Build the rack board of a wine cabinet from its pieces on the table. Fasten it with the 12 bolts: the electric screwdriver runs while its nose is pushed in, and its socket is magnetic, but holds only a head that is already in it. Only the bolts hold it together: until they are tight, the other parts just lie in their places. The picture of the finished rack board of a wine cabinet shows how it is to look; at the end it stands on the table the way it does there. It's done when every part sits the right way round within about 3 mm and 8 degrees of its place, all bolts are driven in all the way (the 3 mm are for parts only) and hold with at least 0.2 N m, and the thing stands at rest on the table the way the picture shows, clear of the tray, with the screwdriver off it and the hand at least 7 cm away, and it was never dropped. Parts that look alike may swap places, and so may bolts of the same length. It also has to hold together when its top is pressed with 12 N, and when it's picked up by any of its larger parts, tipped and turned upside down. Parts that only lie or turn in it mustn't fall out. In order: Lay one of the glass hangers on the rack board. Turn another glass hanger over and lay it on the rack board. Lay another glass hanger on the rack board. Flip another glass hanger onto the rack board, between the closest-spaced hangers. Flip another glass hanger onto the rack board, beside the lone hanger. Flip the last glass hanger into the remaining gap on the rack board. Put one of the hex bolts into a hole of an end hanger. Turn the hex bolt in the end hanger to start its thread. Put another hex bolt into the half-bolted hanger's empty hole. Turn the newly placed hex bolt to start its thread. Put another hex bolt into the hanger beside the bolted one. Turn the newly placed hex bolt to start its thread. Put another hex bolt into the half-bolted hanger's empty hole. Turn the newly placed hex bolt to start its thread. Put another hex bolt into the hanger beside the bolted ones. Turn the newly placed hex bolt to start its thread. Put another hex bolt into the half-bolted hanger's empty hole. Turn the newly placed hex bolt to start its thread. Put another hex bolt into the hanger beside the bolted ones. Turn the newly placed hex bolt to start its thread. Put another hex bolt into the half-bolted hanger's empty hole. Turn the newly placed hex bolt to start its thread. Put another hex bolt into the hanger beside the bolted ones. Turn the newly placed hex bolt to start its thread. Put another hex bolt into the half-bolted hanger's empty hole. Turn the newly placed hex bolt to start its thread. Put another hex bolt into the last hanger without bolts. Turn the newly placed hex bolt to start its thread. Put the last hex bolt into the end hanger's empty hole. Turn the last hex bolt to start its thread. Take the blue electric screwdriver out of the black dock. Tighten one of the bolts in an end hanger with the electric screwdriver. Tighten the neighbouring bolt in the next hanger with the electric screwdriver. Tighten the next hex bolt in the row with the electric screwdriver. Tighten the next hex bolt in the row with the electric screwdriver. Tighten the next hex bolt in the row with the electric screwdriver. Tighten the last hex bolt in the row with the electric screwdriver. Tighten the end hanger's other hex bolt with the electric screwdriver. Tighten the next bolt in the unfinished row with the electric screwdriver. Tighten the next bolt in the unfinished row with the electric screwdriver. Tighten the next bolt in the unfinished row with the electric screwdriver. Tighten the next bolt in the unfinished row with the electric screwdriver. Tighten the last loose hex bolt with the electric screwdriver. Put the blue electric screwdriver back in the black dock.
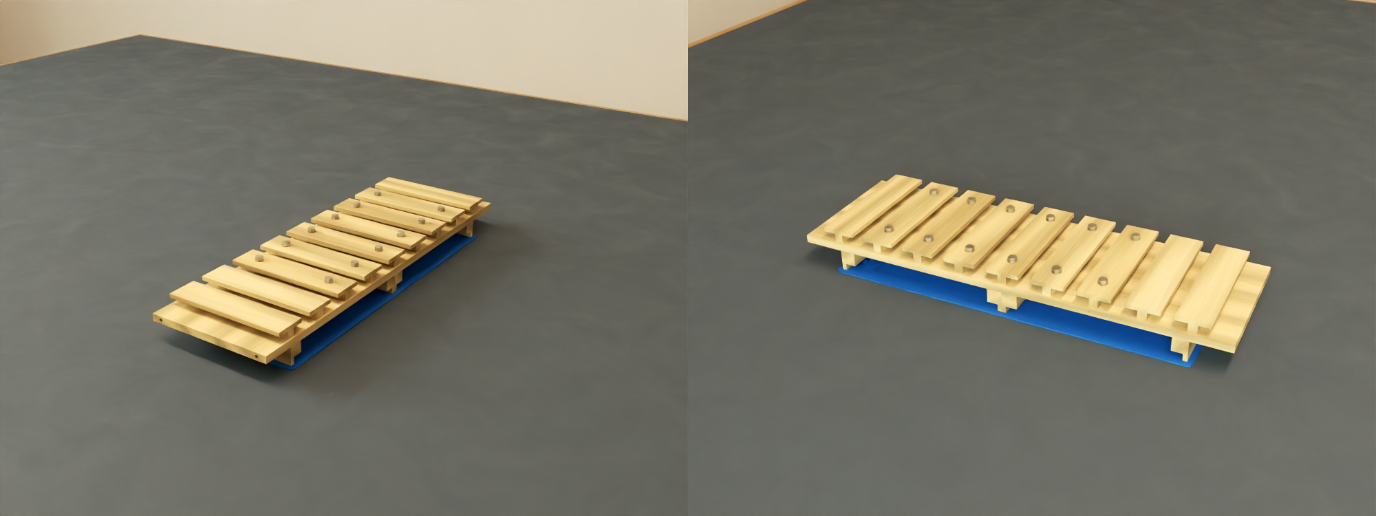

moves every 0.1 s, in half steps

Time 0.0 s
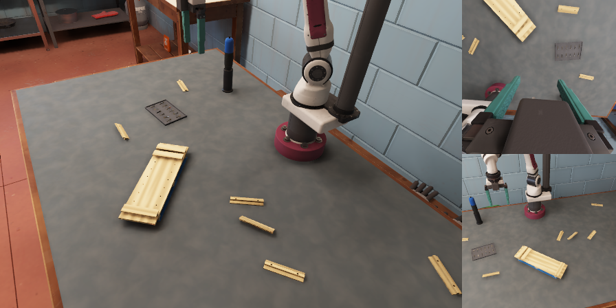C541 R478595482502600500449501586080

hold
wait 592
R484500496501512503500
R463502490500530504460
R437502484502550507460
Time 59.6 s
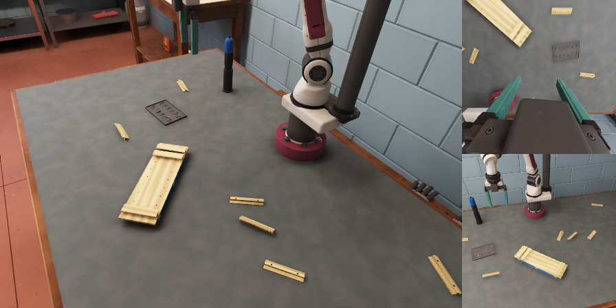C541 R473595481500600501461499592069

R417502481503564510462
R399500478502576511500
R390498475503586514500
R386498473502590516500
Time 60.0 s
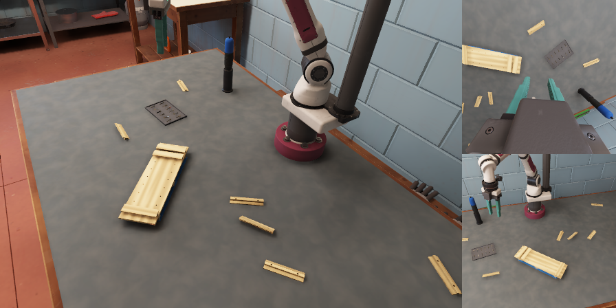C541 R453595476495600505516496599038

R384500473504588517500
R390518475502582516500
R399544478502576516500
R417572483501562513500
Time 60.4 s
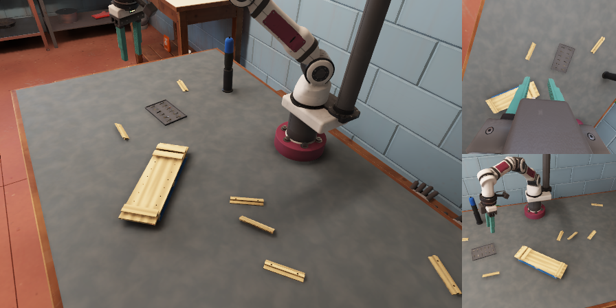C541 R432601472491599512567497575038

R433594485503546510500
R450606490502534507500
R462610492502526507500
R472610496500518506500
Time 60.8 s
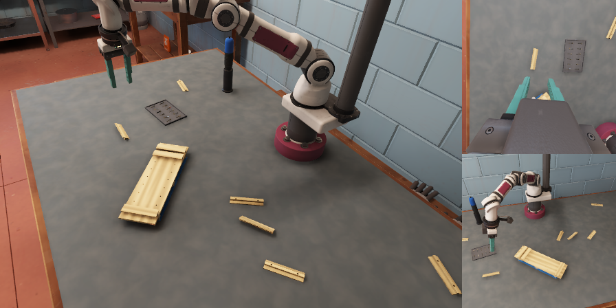C541 R424623469490598516582499557038

R478610496500514506500
R484614498500510504500
R490616498
R494610500499502502500
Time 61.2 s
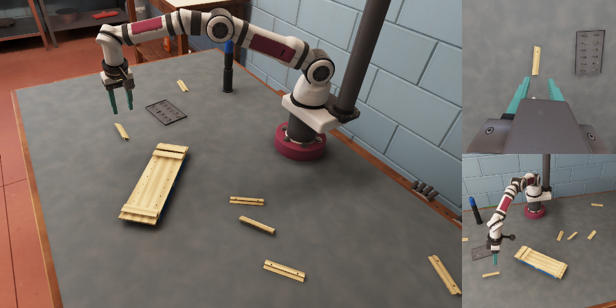C541 R421646469490598517585500552038

R498598499
R500580500
R500560500
R498542499
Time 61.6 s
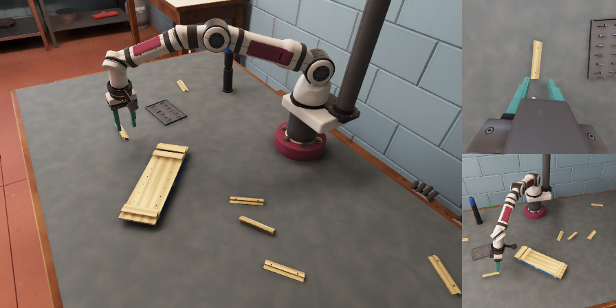C541 R421661469490598516586500552038

R497532501
R497520501
hold
hold
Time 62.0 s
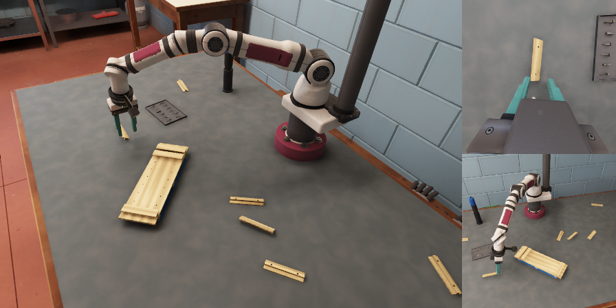C541 R421665469489598516585501552038

hold
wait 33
R502502501
R503506503
R502508505
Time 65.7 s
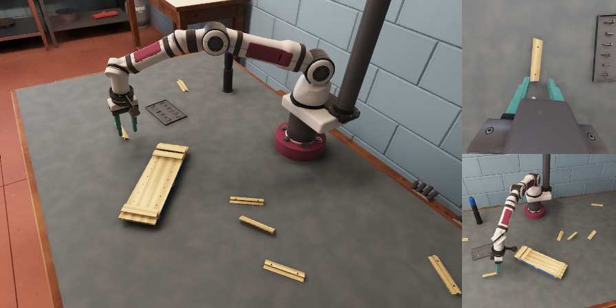C541 R421666469489598516585501552038

R503510508502502501500
R502510505
R497508501
R494508498
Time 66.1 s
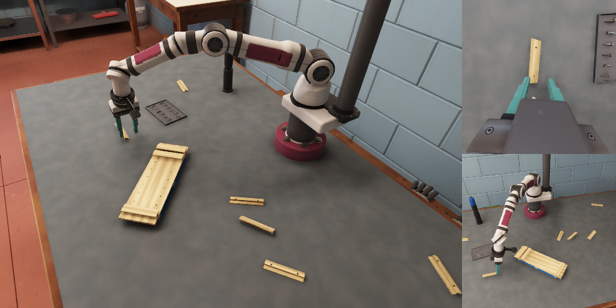C541 R421667470489598517586501551038

R493506495
R493506495
R492502493
R489500489
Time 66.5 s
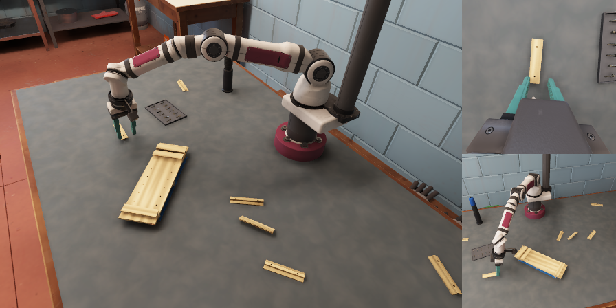C541 R420668469489598517586501551038

R487500489
R488500491
R493500495
R497500497
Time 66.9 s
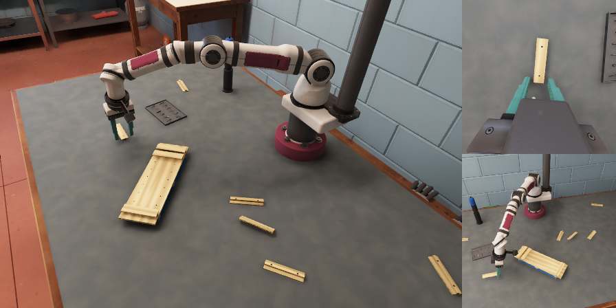C541 R418668467489598517586501551038

hold
hold
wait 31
R500506500
R499512502
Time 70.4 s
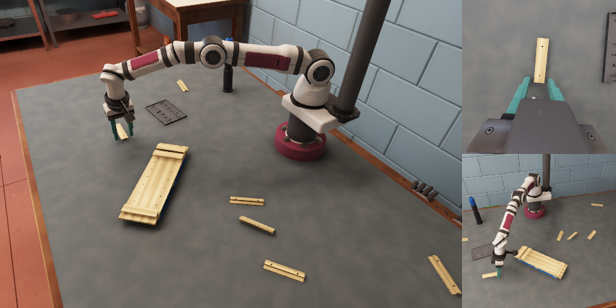C541 R418669467489598517586501551038

R500512500
R500508500
R501504498
R500504500
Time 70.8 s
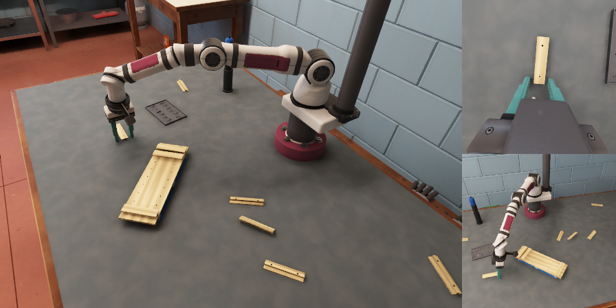C541 R418671467489598517586501551038

hold
hold
R500500500500500500481
hold
hold
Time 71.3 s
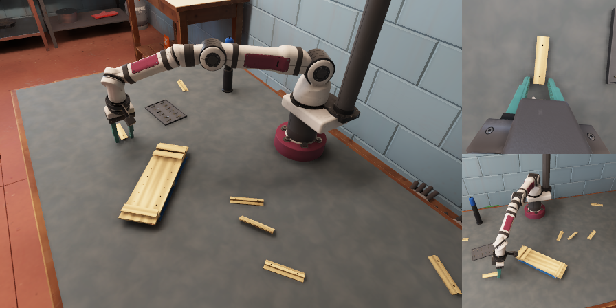C541 R418671467489598517586501551034

hold
R500500500500500500492
hold
hold
R500500500500500500504
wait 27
R500498500
R500492500
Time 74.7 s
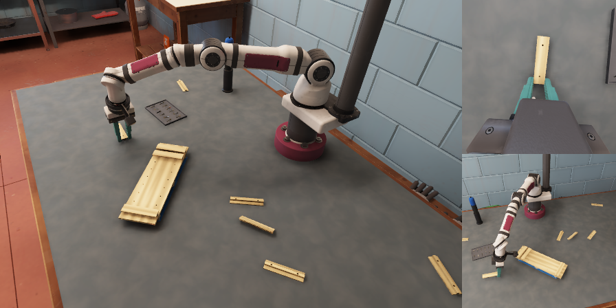C541 R418671467489598517586501551022

R500482500
R502466501
R508452497500498500500
R524442481500490500500
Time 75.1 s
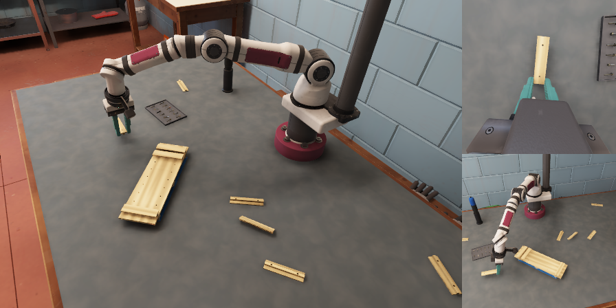C541 R419663467488598517585501552022

R546442464501480498500
R571452450499468497500
R586466439499462497500
R592482433499460497500
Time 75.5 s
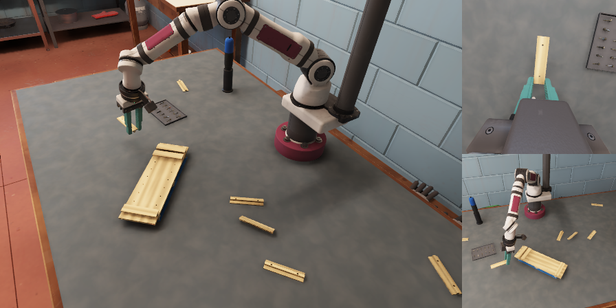C541 R433654456484598514571502570022

R591494430500458496500
R591498430500456496500
R593500431500458496500
R596502434499458497500
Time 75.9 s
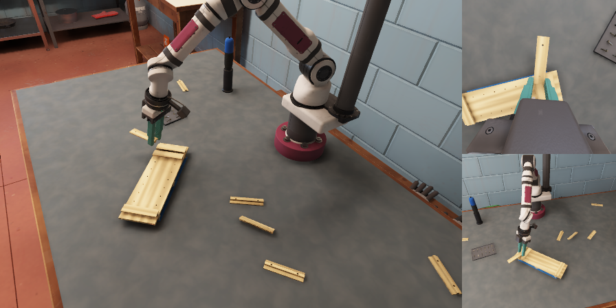C541 R451654442481598509547501588022

R595506436499458497500
R586512443499462497500
R573518451499468497500
R553522463499476497500
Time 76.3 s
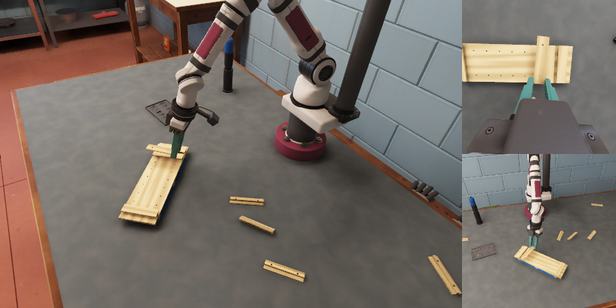C541 R467656431479598504524501597022

R533524474499484497500
R516526487
R506524496
hold
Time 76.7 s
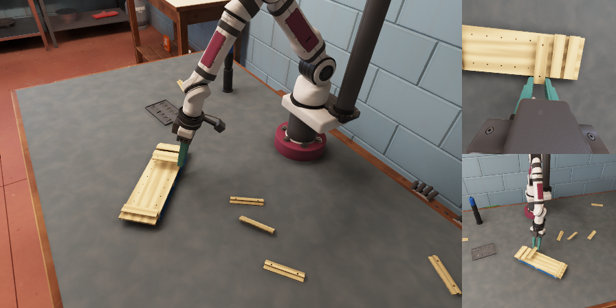C541 R470661429480598503519501598022

R500504500
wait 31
R500502500
R502508501
R505512504502498501500
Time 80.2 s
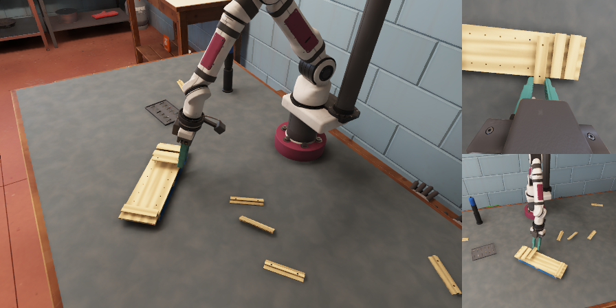C541 R471662429480598503519501598022

R507514505
R505514504
R503510503
R501506503
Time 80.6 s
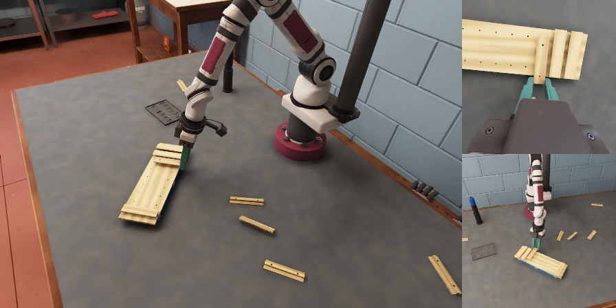C541 R471664430480598503518501598022

R500504500
R500504500
hold
R500500500500500500515
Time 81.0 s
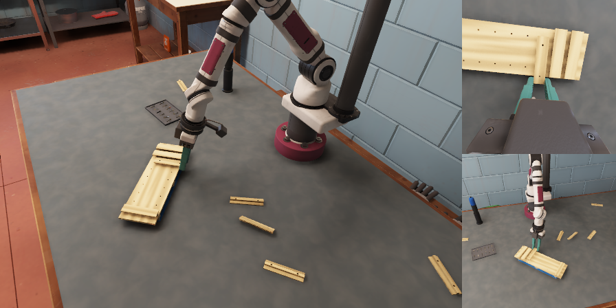C541 R471665430480598503518500598022

R500500500500500500507
hold
hold
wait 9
R502500501500502496500
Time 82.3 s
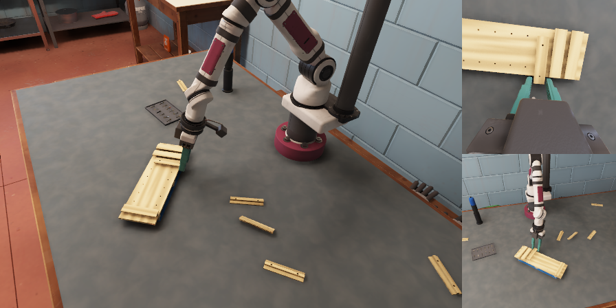C541 R472665430480598503518500598029

R509502499497502486500
R514502497494500476500
R517502496494500472500
R515500495495502474500
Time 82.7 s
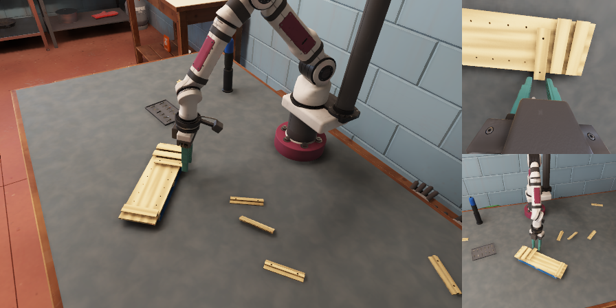C541 R474666429496600500519501598029

R510500497496502483500
R503500499498500495500
hold
R500500500500500500483
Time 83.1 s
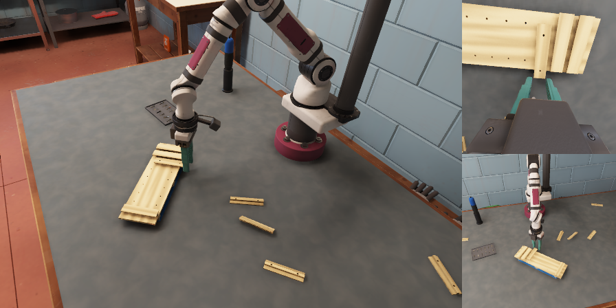C541 R475666429501600499519501598029

hold
hold
hold
hold
R495500502
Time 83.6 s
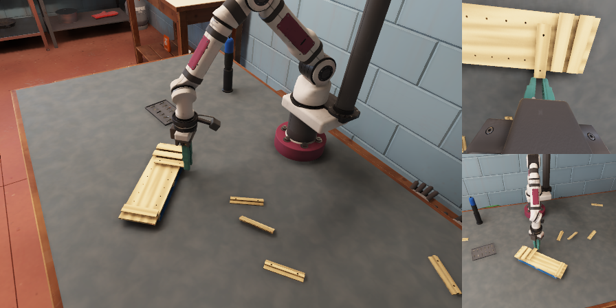C541 R475666429501600499520501598012

R490500503
R489500502
R489500502
R486498503
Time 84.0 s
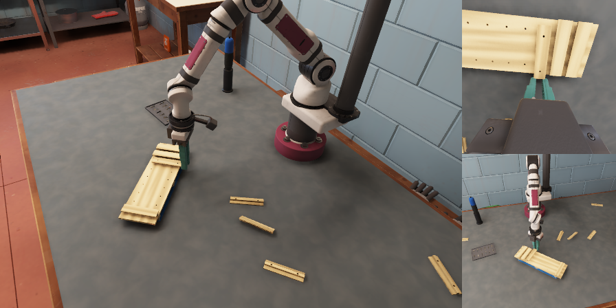C541 R473665429501600499520501598012

R489498502
R493500502
R496500500
R496500500
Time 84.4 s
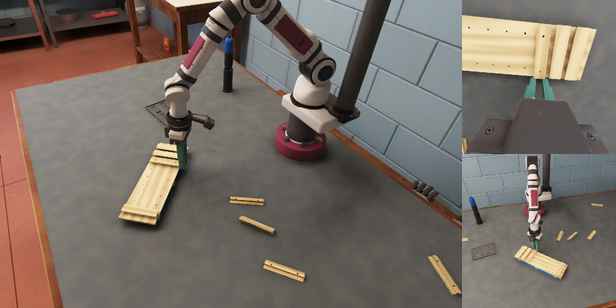C541 R471665430501600499520501598012

hold
R497500501
hold
hold
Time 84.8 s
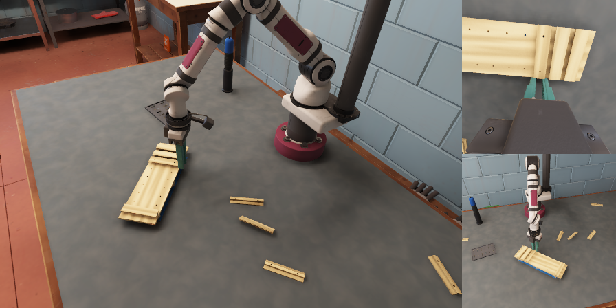C541 R471665430501600499520501598012

hold
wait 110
R503498499
R505494498
R507488498
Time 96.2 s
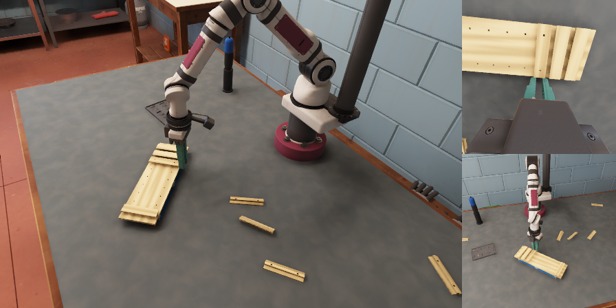C541 R471665430501600499520501598012

R507482498
R510472497
R513464494500500496510
R523462485499498487500
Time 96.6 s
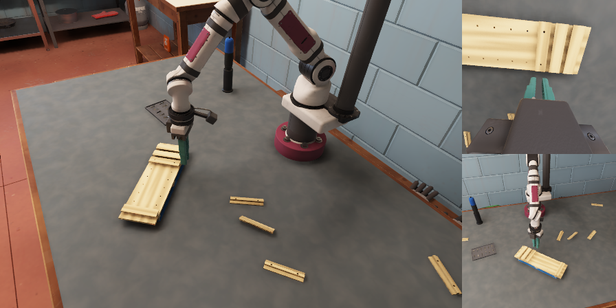C541 R473659429502600499520501598012

R537468469497496475500
R557478453495496464500
R572488442494494455500
R581496435492494448500
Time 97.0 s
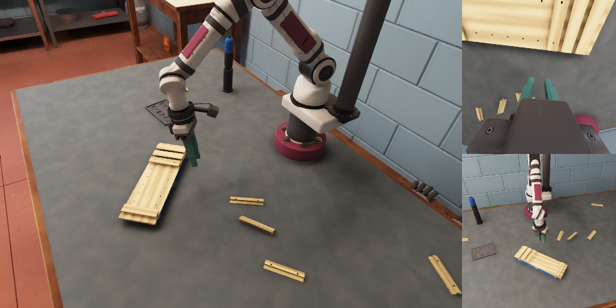C541 R484654421524597497517499599022

R587500429491494445500
R587504430491494445500
R582510437492494450500
R569520447491494456500
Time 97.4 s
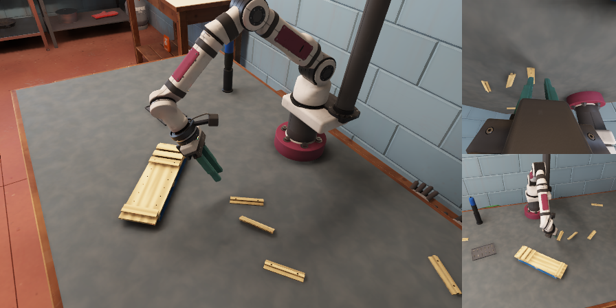C541 R501655407557582494512499599022

R554530459494496466500
R537536471496498477500
R519536484497500486500
R507532492
